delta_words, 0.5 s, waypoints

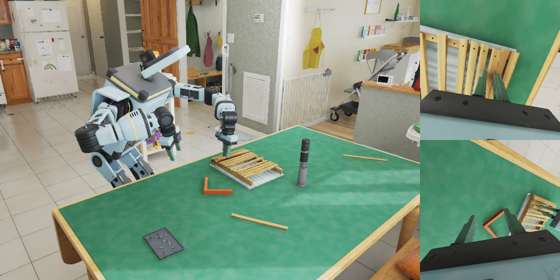R -161 622 1380, 18 94 29, 33 -33 88, 59. L 85 737 1613, -6 100 -4, -59 0 80, 15. Base. Camera 804, 0 37 93, 100 0 0

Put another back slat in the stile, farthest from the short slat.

R right 0 L right 1 down 2 near 3 tipaway 0 close 15 B500500500
